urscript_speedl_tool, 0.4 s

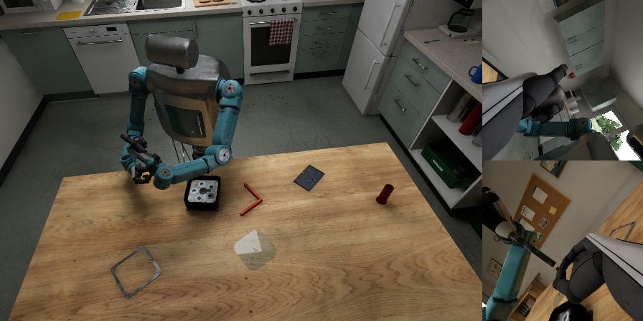R -416 962 779, 97 -19 -16, -17 -5 -98, 0, tips 19 41 106, 19 53 107, 6 45 63. L -421 755 835, 0 -32 95, 100 -8 -3, 0, tips 65 -96 79, 21 -31 70, 5 -32 60. Base. Camera 1902, -2 75 67, 100 3 0

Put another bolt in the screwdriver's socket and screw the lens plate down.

speedl(in_tool([0.012, 0.003, 0.001, 0.00, -0.05, -0.03]), a=5) # right
rq_move(255) # right
set_thumb([0.000, 0.000, 0.000]) # right
set_index([0.000, 0.000, 0.000]) # right
set_middle([0.000, 0.000, 0.000]) # right
speedl(in_tool([0.000, 0.000, 0.000, 0.00, 0.00, 0.00]), a=5) # left
rq_move(255) # left
set_thumb([0.000, 0.000, 0.000]) # left
set_index([0.000, 0.000, 0.000]) # left
set_middle([0.000, 0.000, 0.000]) # left
set_base([0.000, 0.000, 0.000])
